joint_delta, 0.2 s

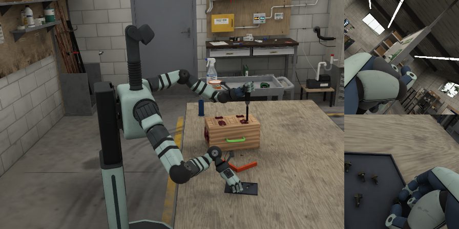R joints 20 56 122 115 -63 100 -103, 437 -362 0, 29 6 -96, 19 -98 0, 3, tips 15 28 90, 15 51 92, 5 36 62, -8 34 55. L joints 103 14 33 65 -60 24 25, 676 -6 380, 13 -94 30, -95 -21 -24, 0, tips 33 -53 86, 17 -30 65, 5 -27 62, -8 -25 56. Torso joints 691. Base. Camera -135 -1635 892, 20 92 -34, 97 -23 -5

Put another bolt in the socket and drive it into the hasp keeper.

R494497504496495495493500t500500500i500500500m500500500r500500500 L521505501515514498507500t496490494i500493478m500489483r501488486 B500500500
